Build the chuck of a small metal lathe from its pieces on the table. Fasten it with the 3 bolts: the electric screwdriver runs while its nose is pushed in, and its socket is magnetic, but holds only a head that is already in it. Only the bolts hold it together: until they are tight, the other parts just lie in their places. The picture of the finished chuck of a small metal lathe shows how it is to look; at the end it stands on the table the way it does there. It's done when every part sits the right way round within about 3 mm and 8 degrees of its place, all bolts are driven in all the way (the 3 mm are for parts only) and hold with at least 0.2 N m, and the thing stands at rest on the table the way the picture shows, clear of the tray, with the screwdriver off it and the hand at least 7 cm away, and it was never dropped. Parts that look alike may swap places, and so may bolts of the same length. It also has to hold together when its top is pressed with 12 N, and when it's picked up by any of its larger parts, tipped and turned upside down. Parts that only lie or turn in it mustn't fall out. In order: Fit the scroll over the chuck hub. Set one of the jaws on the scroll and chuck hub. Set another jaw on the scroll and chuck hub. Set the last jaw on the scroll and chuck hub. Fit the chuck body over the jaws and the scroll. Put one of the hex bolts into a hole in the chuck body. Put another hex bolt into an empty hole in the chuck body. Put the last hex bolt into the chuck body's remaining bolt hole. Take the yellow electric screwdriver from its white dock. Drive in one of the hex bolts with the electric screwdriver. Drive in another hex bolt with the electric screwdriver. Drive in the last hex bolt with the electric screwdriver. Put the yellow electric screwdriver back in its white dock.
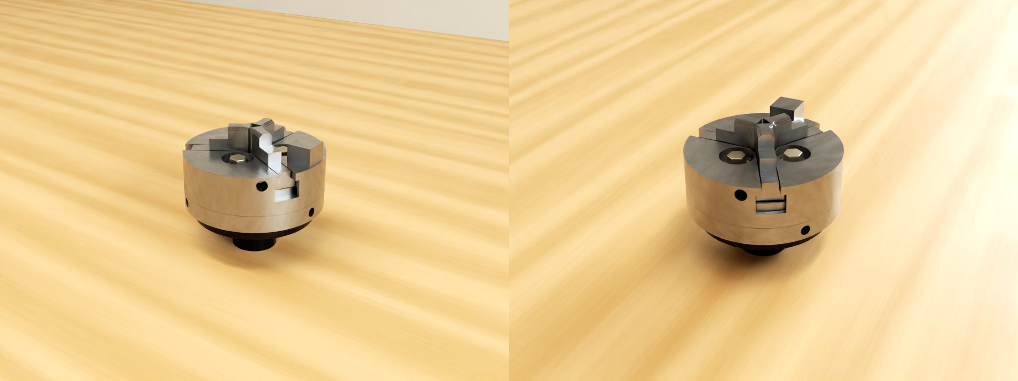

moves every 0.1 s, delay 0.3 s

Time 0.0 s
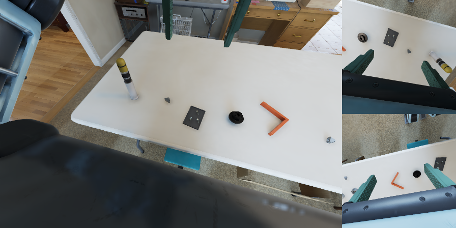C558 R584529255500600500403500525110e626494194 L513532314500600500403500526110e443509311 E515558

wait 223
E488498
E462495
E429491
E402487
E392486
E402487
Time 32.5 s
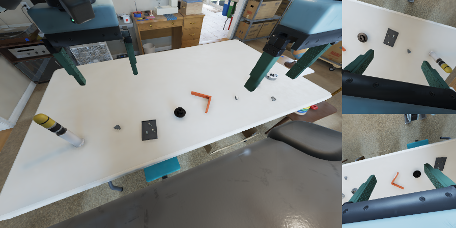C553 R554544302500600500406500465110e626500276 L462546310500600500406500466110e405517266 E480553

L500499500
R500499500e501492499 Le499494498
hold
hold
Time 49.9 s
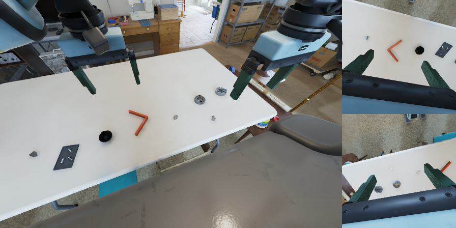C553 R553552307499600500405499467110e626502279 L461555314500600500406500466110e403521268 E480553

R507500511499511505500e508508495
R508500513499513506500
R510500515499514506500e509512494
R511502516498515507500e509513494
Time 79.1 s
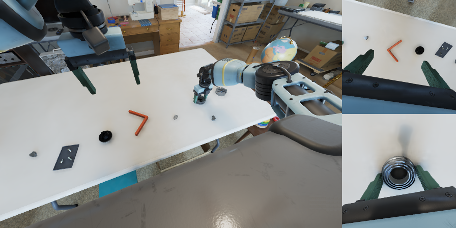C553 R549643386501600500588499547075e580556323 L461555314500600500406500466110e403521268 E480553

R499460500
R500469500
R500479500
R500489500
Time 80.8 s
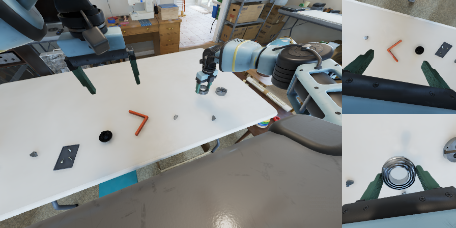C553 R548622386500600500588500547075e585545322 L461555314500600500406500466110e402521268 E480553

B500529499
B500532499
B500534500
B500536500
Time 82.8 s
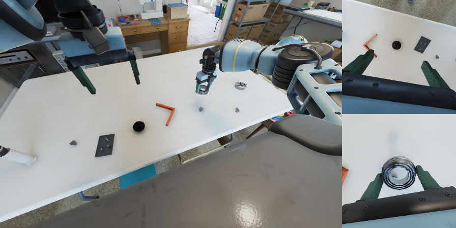C553 R549621386501600500588499547075e586545322 L461555314500600500406500466110e403521268 E480553

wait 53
L500500501501500500500
L501501503502500499500
L501501506503500498500
L502501509504500498500
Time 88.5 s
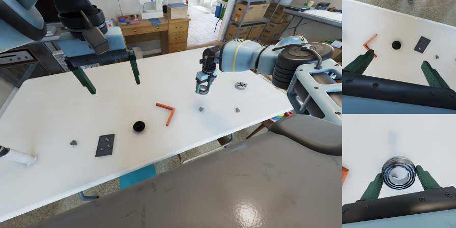C553 R549622386501600500588499547075e586545322 L461555314500600500406500466110e403521268 E480553

L503501512506499497500
L503502514508499496500e497499498
L503501517509500496500
L503500520510500496500
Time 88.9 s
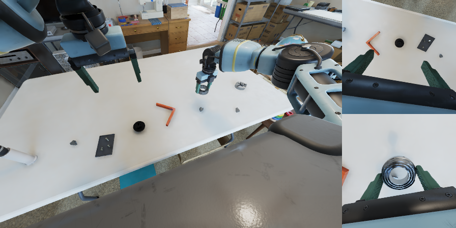C553 R549622386501600500588499547075e586545322 L462556318504600507406506465110e402522268 E480553

L503501522511500495500e496502498
L504499525513501495500
L504497526515501495500e495501497
L503496528516501495500
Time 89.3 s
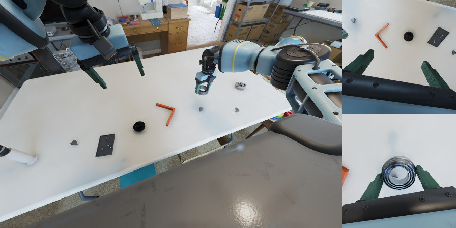C553 R548623386501600500588499547075e586545323 L463557327510597521407517467110e400524267 E480553

L503491530518502495500e493501496
L503489530519503494500
L503486530520504495500e493503496
L503481530521505495500
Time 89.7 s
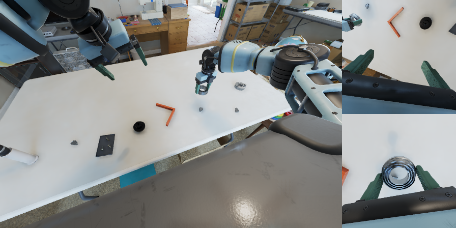C553 R549622386501600500588499547075e586545323 L465554339518588543408531475110e399524266 E480553

L503482528522506496500e493503495
L503480526523507497500e492502494
L503475524524508498500e492502494
L503478520525510499500e491507495
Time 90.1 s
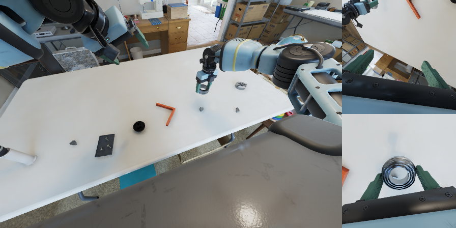C553 R549622386501600500588499547075e586545323 L466548352528570566410543493110e396526265 E480553

L503472517527511500500e491505494
L502471512527511503500e491504494
L501472508528512506500e491505494
L499475504530513510500e490507493
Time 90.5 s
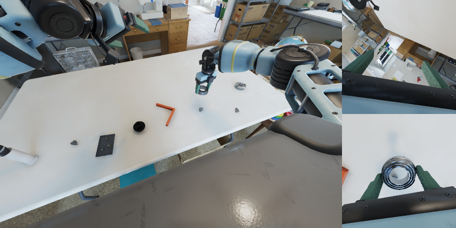C553 R548623387501600500588499547075e585545323 L468537362540541582412541522110e392528263 E480553

L498476499533514515500
L495487495533514521500
L493494493533513525500
L491501490533511529500
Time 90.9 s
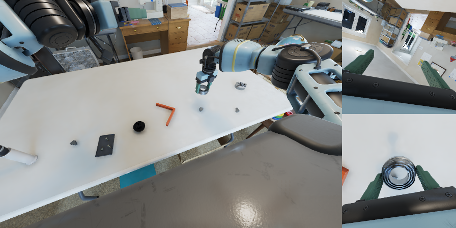C553 R548622387500600500588500547075e586545323 L467525364553509585415510552110e388530259 E480553

L490511489531510531500
L489520488530510533500e490506491
L487527488528510534500
L485535488526510536500e491507491
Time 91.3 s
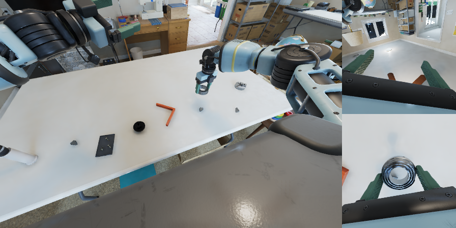C553 R548622386501600500588499547075e586545323 L464526360567496574435449556110e383531255 E480553

L483536487525510536500
L481545486522511536500
L478549485520513536500
L474552484518514536500e492505490
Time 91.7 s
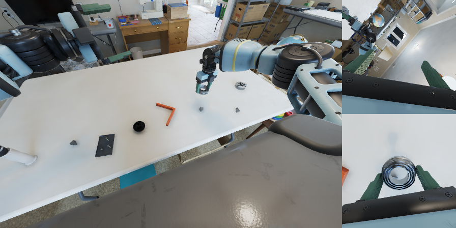C553 R549621386501600500588499547075e586545323 L458539354577507563482407531110e379534251 E480553

L470554482515515535500
L467555481512515534500
L463554481510516533500e493504491
L459554479508516532500
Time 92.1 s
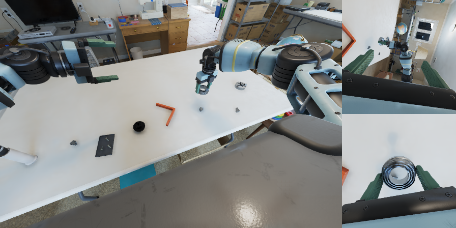C553 R549622386501600500588499547075e586545322 L447562347579533552538408502110e376536246 E480553

L457552478505516531500e494505491
L455545478503517529500
L453545476501516527500
L453542475499515526500e495504491
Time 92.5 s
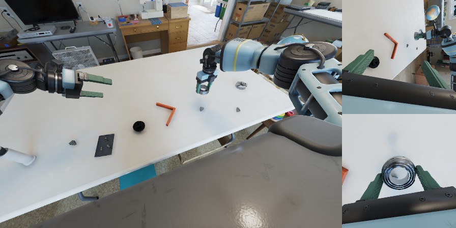C553 R549620386501600500588499547075e587544322 L429584337566563540574437477110e373537241 E480553

L453535476498515524500
L454531476497515522500
L455528476496514521500
L458522477495512519500e497503494
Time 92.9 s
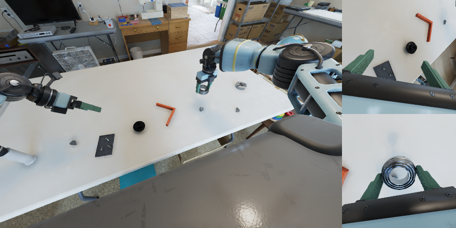C553 R549621386501600500588499547075e586544322 L409603327545585527585469457110e371539238 E480553

L461518478494510516500
L464516479494510514500
L467513481494509513500
L471509483495507512500e498503496
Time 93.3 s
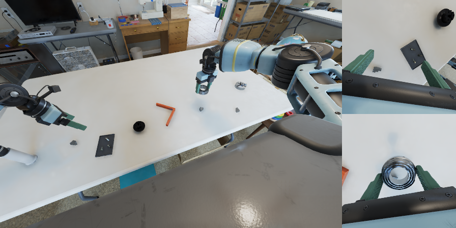C553 R549622386501600500588499547075e586545323 L390614317523596514581489443110e369540235 E480553

L476507485495506510500
L480506487496505507500
L484505490497504506500
L489503493497503504500
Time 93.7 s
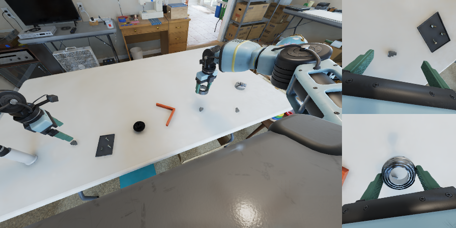C553 R548622386501600500588499547075e586545323 L377619310507600504575498434110e368542234 E480553

L494501496498502502500
hold
hold
hold
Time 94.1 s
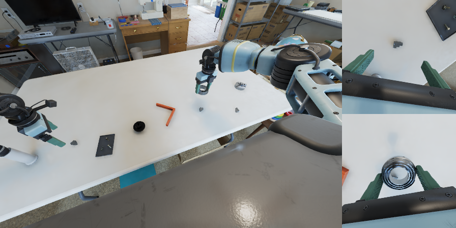C553 R548622386501600500588499547075e586545323 L372621307501600500571499430110e368542233 E480553

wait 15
R498498499 L500500499500500501469
R495497496
R488497491 L500502500500500500460
R478497484 L499508500500500500464
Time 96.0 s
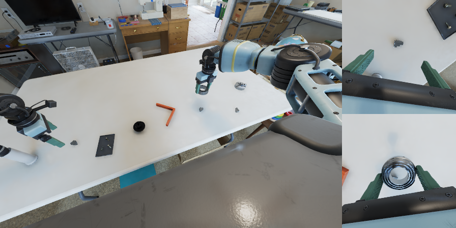C553 R548622386501600500588499547075e586545323 L372621306501600500571499430107e368542233 E480553

R468496478 L499515500
R462494474 L499522500
R459493471 L500523499
R459493470 L500517499
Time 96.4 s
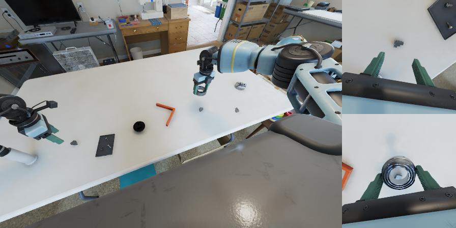C553 R541622381501600500588499547075e585543323 L371623306500600500572500430050e368543234 E480553

R459494471 L499509499
R458494471 L500504500
R458494471e478493504 L500501500
R458494470
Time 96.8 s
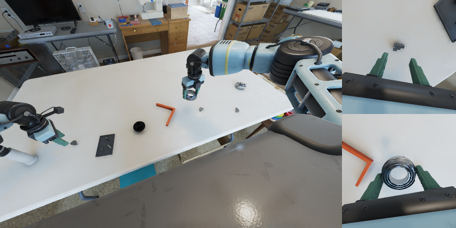C553 R524619369501600501588499547075e581541324 L371631306500600500572500430050e369547235 E480553

R458494469
R459494470
R460493471
R459492471e470494501
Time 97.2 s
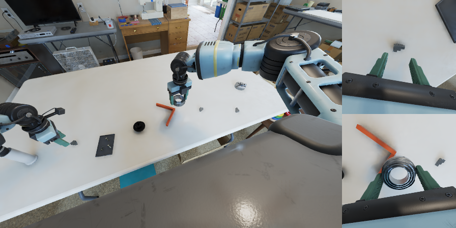C553 R505617356501600500588499547075e570539326 L371632306500600500572500430050e369547235 E480553

R458492470500500501500
R460493470
R459492471
R460495472
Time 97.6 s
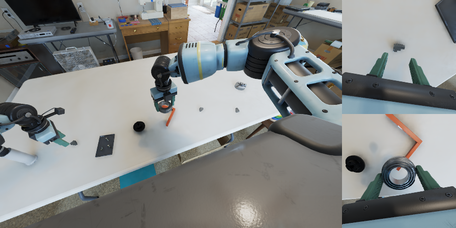C553 R488614342501600500588499547075e557536325 L372631305500600499571500430050e369547234 E480553

R461495473
R465494475e467497490
R472496479
R480497486
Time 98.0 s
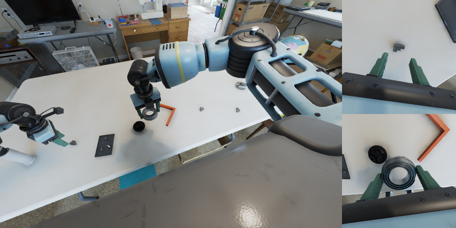C553 R470611329500600500588500547075e542535323 L372630306500600500571500430050e369546234 E480553

R489500492
R495497497
hold
hold
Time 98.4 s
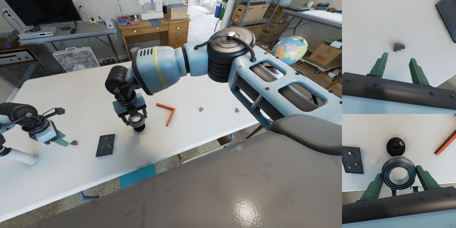C553 R459612322500600500588500547075e533537320 L371632306500600500572500430050e369547235 E480553

hold
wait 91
R499501501500502500500
R498504504500504500500
R497511509500509500500
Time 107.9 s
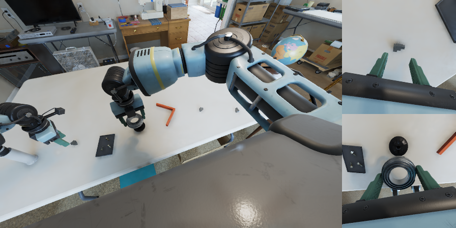C553 R458611322500600500588500547075e533537320 L371632306500600500572500430050e369547235 E480553

R496518514500515500500
R496522516500517500500
R496524516501517500500
R496522513501513500500
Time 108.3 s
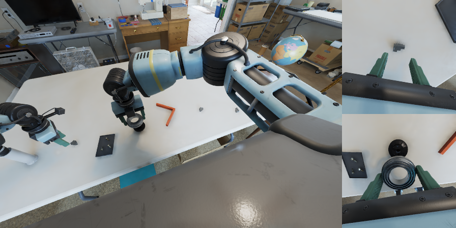C553 R457617326500600500594500534075e530540320 L371632306500600500572500430050e369547235 E480553

R497519508500508500500
R499516504500504501500
R500513501
R500509500
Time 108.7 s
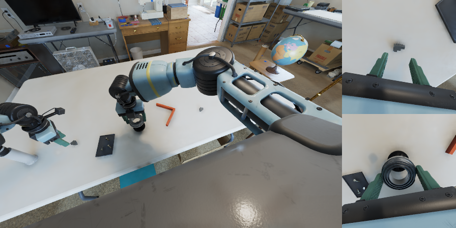C553 R455627331500600500599500515075e527547318 L371632306500600500572500430050e369547235 E480553

R499504500
R499501500
hold
hold
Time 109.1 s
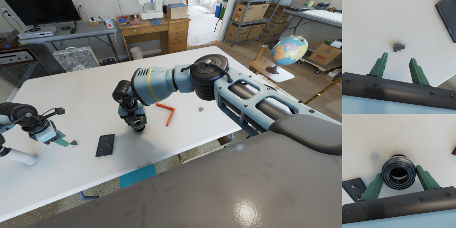C553 R455631331500600500599500514075e526550317 L371632306500600500572500430050e369547235 E480553

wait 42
R500499500
R500500501500500499500
R500501500
R500503499
R500503499501500500500
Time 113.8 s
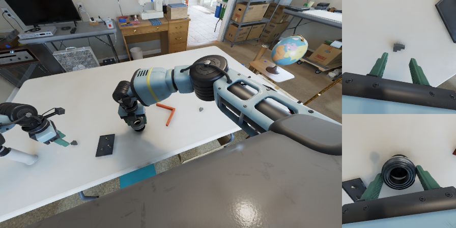C553 R455632332500600500599500514075e526551317 L371632306500600500572500430050e369547235 E480553

R500503500
R500503500
R500504500
R500504501
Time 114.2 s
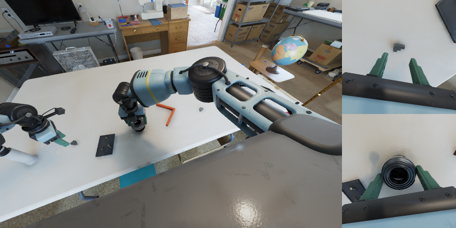C553 R455633332500600501599499514075e525552317 L371632306500600500572500430050e369547235 E480553

R500504500
R500505500
R500505500
R500504499
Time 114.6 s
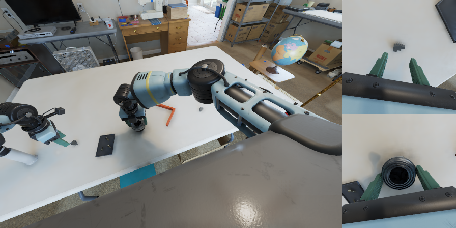C553 R455636332500600501599499514075e525553316 L371632306500600500572500430050e369547235 E480553

R500502499
R500502499
R500501500
hold
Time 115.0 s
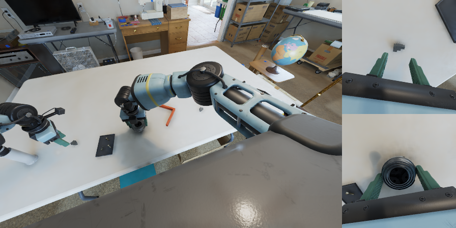C553 R455638331500600501599499514075e525555316 L371632306500600500572500430050e369547235 E480553

R500499500
hold
hold
hold
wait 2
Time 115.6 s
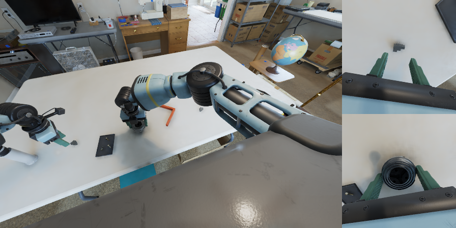C553 R455638332500600501599500514075e525555316 L371632306500600500572500430050e369547235 E480553

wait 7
R500500499500500500521
R500497500
R500494500500500500524
R501487500
R501481499
R501478500
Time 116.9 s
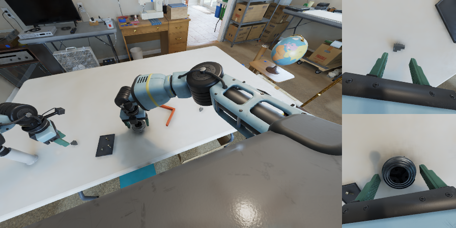C553 R455637332500600501599500514100e525554316 L371632306500600500572500430050e369547235 E480553

R500480500
R500485500
R499490500
R500496501
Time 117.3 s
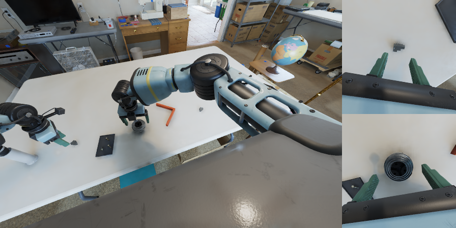C553 R455628331500600501599500514100e527549318 L371632306500600500572500430050e369547235 E480553

hold
R500500500
hold
hold
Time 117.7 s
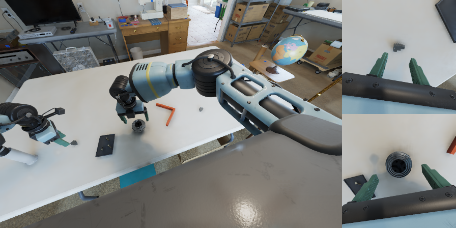C553 R455626331500600501599500514100e527547318 L371632306500600500572500430050e369547235 E480553

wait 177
L500502500
L500504501500499500496
L501510503500498500500
L502516504500497500495
L502519504500496500500
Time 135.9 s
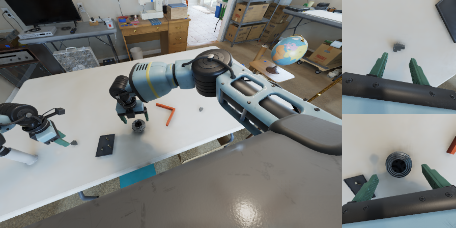C553 R455626331500600501599500514100e527547318 L371633307500600500572500430049e369547236 E480553

L501518504500497500500
L501516502500498500500
L500514501
L500510500
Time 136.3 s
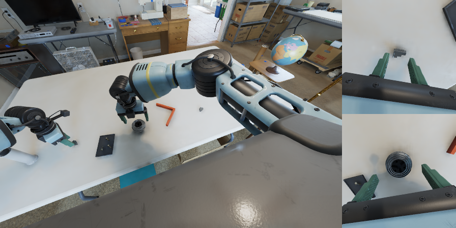C553 R455626331500600501599500514100e527547318 L372640308500600499575500434044e371551239 E480553

L500506500
L500504500
hold
hold
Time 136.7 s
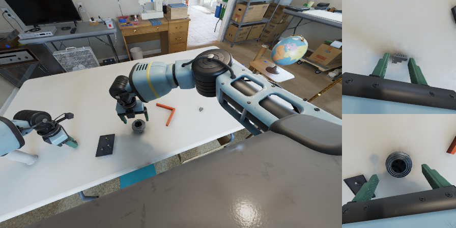C553 R455626331500600501599500514100e527547318 L372645308500600500576500435044e372554240 E480553

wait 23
L500500500500500500460
L500500500500500500460
L500500500500500500460
hold
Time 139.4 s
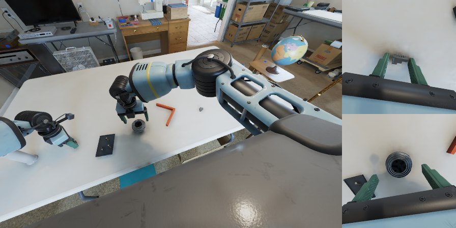C553 R455626331500600501599500514100e527547318 L372645308500600500576500435044e372554240 E480553

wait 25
L500498500
L500494500
L500486500
L500477500
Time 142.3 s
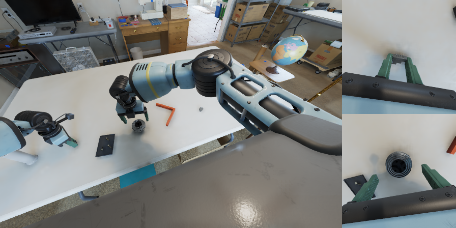C553 R455626331500600501599500514100e527547318 L372645308500600500576500435030e372554240 E480553

L501470500
L502465501500499500500
L507465502500495499500
L513469503501491497500e498483497
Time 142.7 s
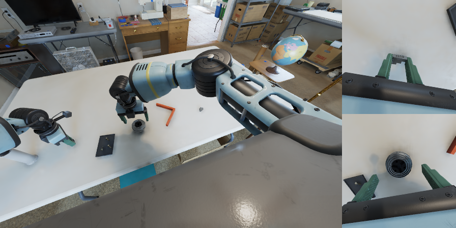C553 R455626331500600501599500514100e527547318 L372637308500600500576500435030e371550238 E480553

L520476505501485495500
L529481507501479493500
L537487509500474492500
L543489512500469491500
